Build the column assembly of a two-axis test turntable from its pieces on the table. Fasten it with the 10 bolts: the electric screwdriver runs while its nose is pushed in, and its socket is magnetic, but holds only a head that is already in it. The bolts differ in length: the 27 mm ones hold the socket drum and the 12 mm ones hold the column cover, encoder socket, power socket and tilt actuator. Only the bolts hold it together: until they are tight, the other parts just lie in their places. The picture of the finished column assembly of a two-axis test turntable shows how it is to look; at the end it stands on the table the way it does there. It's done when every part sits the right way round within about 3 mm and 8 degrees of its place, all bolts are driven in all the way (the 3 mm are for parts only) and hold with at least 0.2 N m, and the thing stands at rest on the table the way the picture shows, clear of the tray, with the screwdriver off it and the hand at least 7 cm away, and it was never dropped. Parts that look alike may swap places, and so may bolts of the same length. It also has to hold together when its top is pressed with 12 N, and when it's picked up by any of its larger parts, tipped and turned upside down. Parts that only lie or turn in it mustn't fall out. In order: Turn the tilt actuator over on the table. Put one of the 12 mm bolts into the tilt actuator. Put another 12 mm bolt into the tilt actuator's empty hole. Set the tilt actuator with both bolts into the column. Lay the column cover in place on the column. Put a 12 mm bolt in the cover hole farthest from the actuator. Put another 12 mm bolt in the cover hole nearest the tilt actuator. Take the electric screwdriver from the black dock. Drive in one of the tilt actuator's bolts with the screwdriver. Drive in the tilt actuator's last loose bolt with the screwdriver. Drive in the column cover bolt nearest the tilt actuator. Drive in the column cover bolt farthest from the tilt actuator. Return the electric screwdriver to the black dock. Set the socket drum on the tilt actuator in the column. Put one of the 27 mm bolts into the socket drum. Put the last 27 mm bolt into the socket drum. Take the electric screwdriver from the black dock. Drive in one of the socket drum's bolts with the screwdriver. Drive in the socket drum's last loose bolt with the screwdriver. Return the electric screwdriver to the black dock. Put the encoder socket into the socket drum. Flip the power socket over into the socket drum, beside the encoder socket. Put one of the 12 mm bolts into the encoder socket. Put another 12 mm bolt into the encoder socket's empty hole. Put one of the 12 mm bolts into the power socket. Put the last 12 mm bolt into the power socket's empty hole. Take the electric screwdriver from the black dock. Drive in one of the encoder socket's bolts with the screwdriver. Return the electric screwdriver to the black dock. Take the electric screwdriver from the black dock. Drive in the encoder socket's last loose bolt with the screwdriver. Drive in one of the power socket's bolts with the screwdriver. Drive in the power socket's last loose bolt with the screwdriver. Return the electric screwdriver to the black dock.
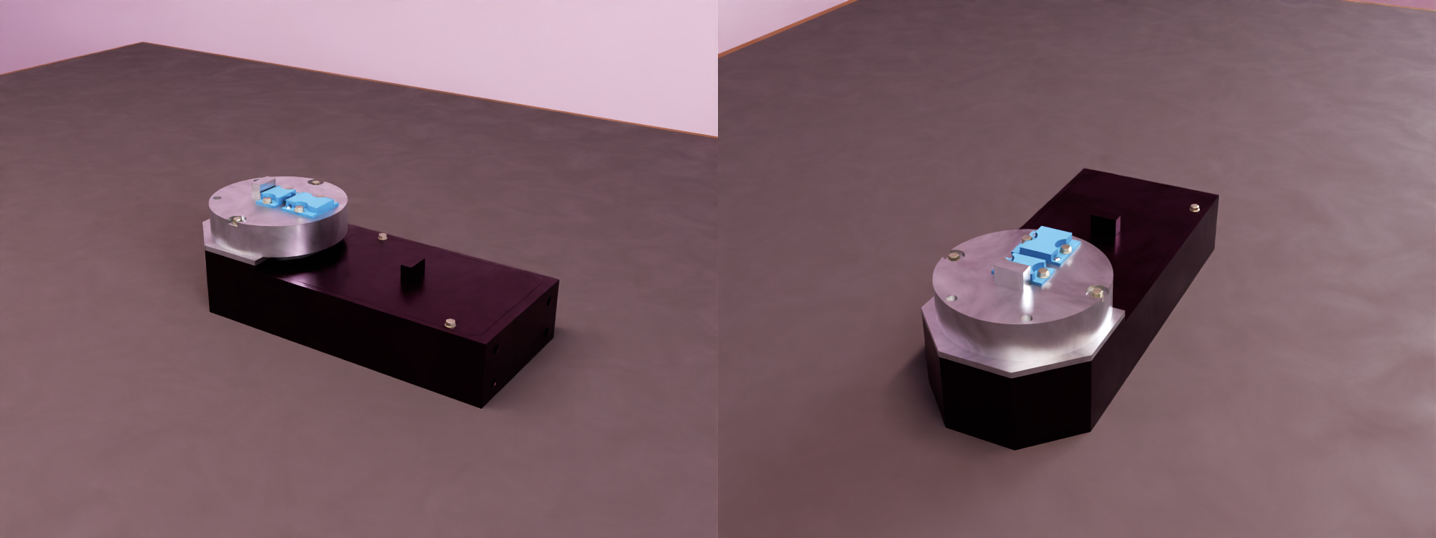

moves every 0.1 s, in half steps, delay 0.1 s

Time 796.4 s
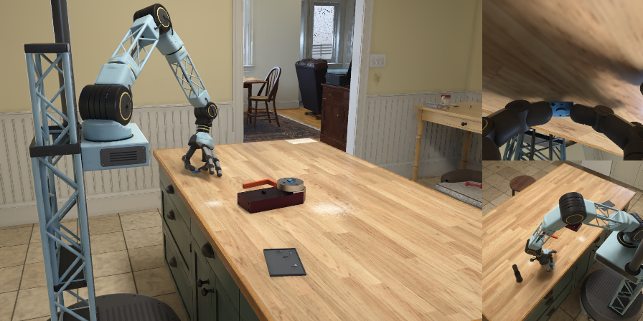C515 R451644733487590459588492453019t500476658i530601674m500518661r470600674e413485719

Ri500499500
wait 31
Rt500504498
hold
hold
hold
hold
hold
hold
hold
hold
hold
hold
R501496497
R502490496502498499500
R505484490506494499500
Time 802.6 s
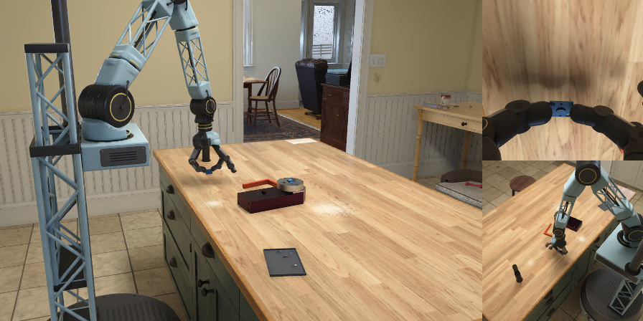C515 R467637708507600501595493530019t500476658i530600674m500518660r470600674e435458684

R516496476505464504500
R518496475505464504500
R518494475505464504500
R516494476503464505500
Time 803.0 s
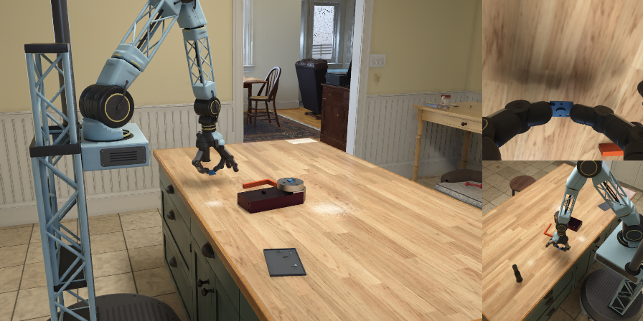C515 R471636703504600505583494555019t500476658i530600674m500518660r470600674e445456674

R518494475503464505500
R519496477503464505500
R517496478503464505500
R517498478503464505500
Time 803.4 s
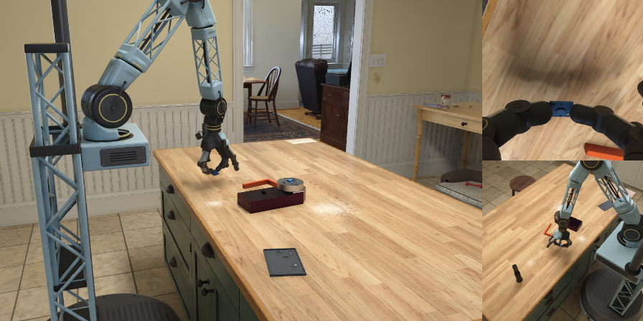C515 R474635698499600508566495575019t500476658i530600674m500518660r470600674e455456662

R516498476503464505500
R516498476501462506500
R517496478501462506500
R517496478503464508500
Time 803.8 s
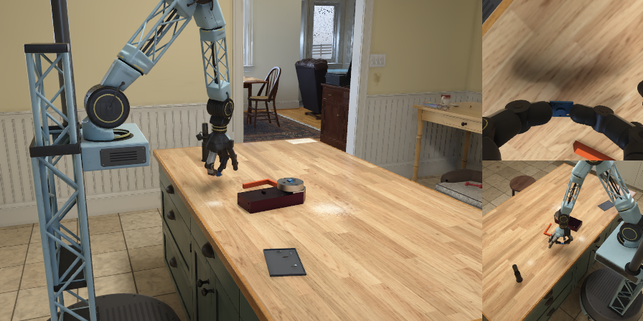C515 R477634694494599508543495590019t500476658i530600674m500518660r470600674e464457650

R516498476501464506500
R519498477501464506500
R516496481501464506500
R517496478500464507500
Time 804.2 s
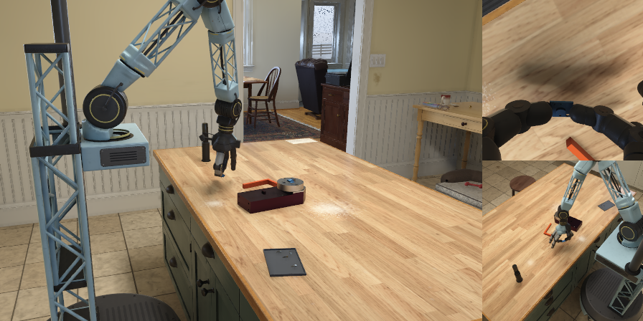C515 R481633689487599507517496598019t500476658i530600674m500518660r470600674e472460638

R517498478499464506500
R515498479499464506500
R516498481499464506500
R516496481499464506500
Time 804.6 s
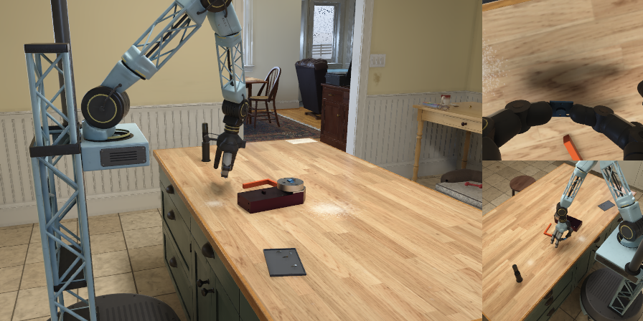C515 R484633684482598502490496599019t500476658i530600674m500518660r470600674e477464630

R513496480499464506500
R515494479498464504500
R515494479496462505500
R513496480496462505500
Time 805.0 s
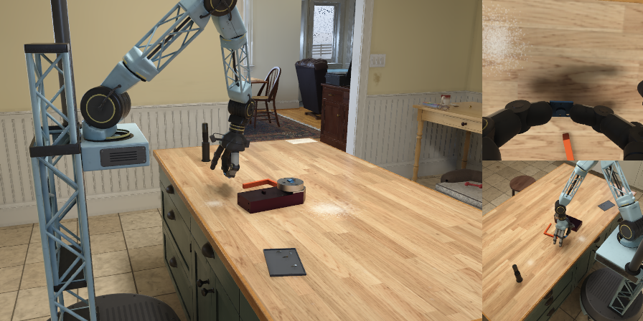C515 R488632680479598495464497593019t500476658i530600674m500518660r470600674e481466624

R513498480496464505500
R514498477495464503500
R515496479495464503500e511512491
R516496481495464503500
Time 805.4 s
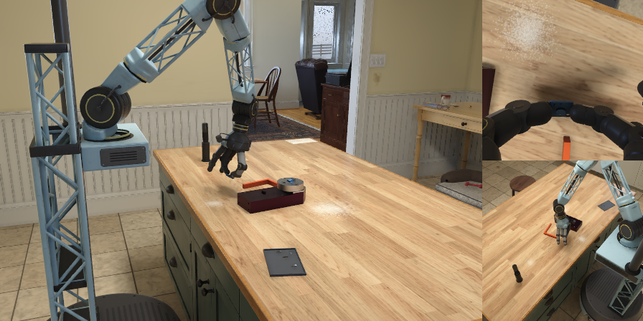C515 R491631675478597486440498580019t500476658i530600674m500518660r470600674e483469622

R516496481495464503500
R513498480495462503500
R513496480495462503500
R515496479496464500500
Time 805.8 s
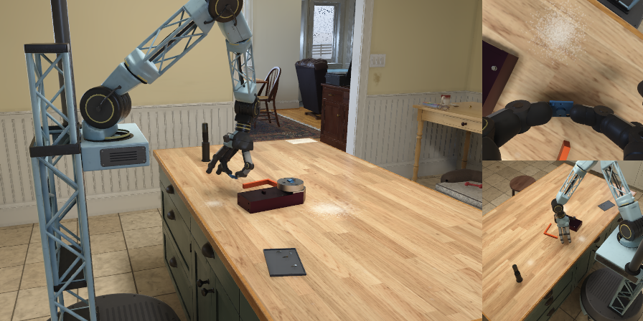C515 R494630670481596478420498561019t500476658i530600674m500518660r470600674e485471621

R515496479496464500500
R513496480494464501500
R512496478494462501500
R512496478493462500500
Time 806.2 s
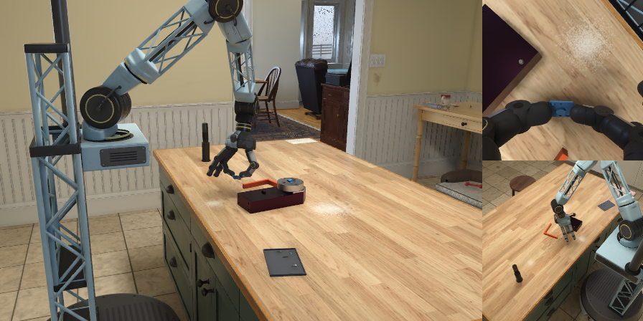C515 R497629666486594470407498537019t500476658i530600674m500518660r470600674e485471621

R511496479493464500500
R512496481493466500500
R513496480490468499500
R515496482483472499500e505506523
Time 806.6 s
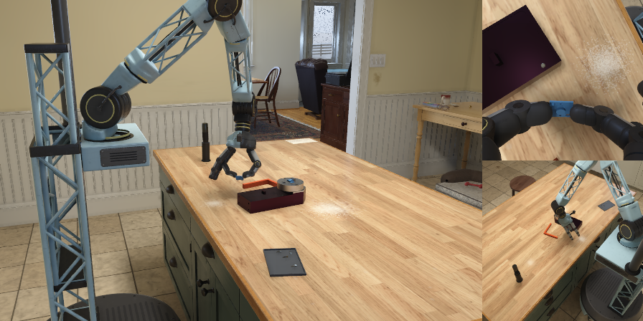C515 R500629661495593463401499512019t500476658i530600674m500518660r470600674e484470623

R514498484477476500500
R512500485471480499500
R512500485467482497500
R511500484465484496500
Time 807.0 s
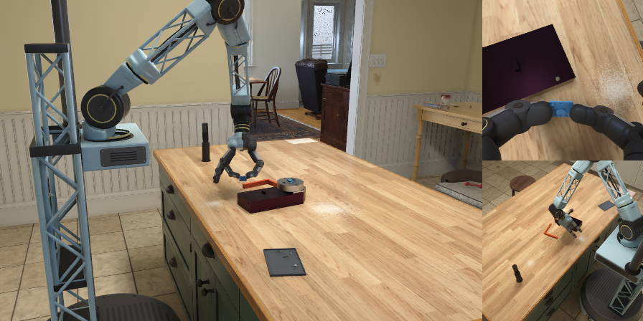C515 R503628657503585448400500495019t500476658i530600674m500518660r470600674e486472629

R511500484465484496500m500495498
R511500484465486493500
R509500485464486492500
R509502485464484492500
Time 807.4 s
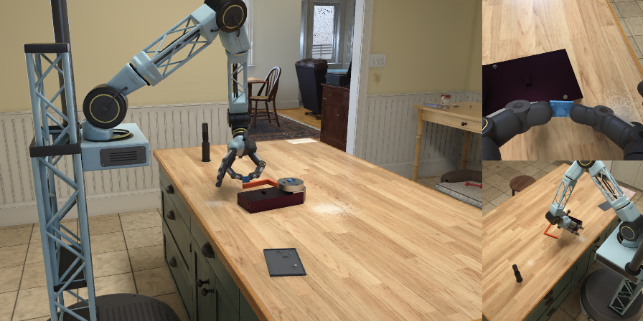C515 R506628653512570429401500484019t500476658i530600674m500518661r470600674e488478643

R509502485464484492500e511548568
R511500484463486490500
R510500482465486489500
R508500483467484488500
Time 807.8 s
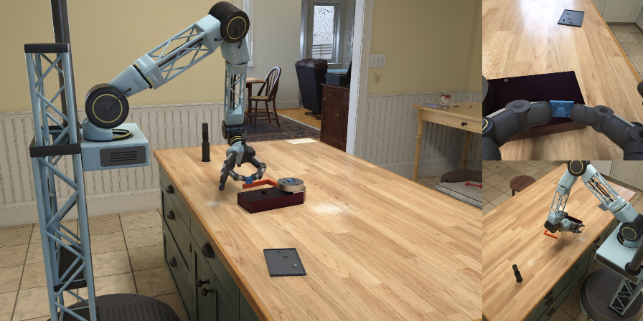C515 R509627650524549416404500473019t500476658i530600674m500518661r470600674e490487656

R507500481467484488500
R509502480466484486500
R510502482466484486500e503564559
R509506485468486487500
